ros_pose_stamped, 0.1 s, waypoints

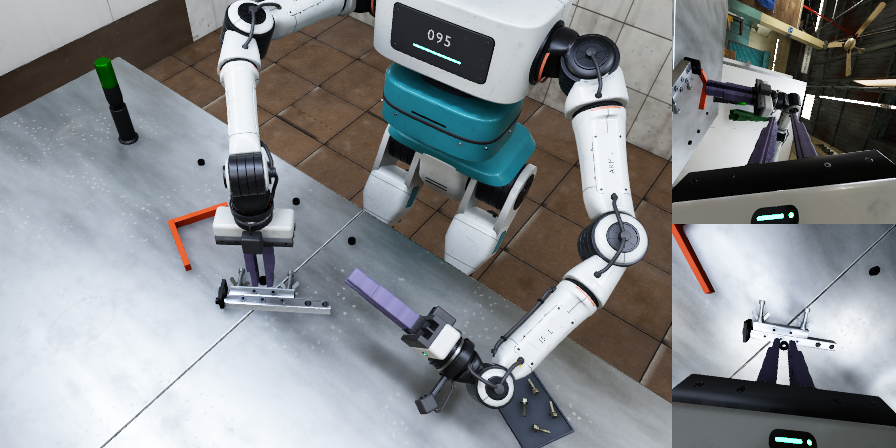R 586 -68 844, 3 3 -100, -57 82 1, 15. L 569 126 989, 7 -93 35, 35 36 87, 26. Base. Camera 1000 405 1723, -52 -38 -76, -60 80 1
right_pose: {position: {x: 0.5858, y: -0.0678, z: 0.8437}, orientation: {x: -0.296, y: 0.955, z: 0.008, w: 0.017}}
right_gripper: {position: 0.0155}
left_pose: {position: {x: 0.5687, y: 0.1259, z: 0.9887}, orientation: {x: 0.553, y: 0.130, z: -0.128, w: 0.813}}
left_gripper: {position: 0.0257}
base: {forward: 0.0000, left: 0.0000, turn_left: 0.000}

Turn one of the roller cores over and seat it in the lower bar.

right_pose: {position: {x: 0.5884, y: -0.0722, z: 0.8126}, orientation: {x: -0.288, y: 0.958, z: -0.002, w: 0.002}}
right_gripper: {position: 0.0097}
left_pose: {position: {x: 0.5682, y: 0.1256, z: 0.9890}, orientation: {x: 0.554, y: 0.129, z: -0.128, w: 0.813}}
base: {forward: 0.0000, left: -0.0001, turn_left: 0.000}
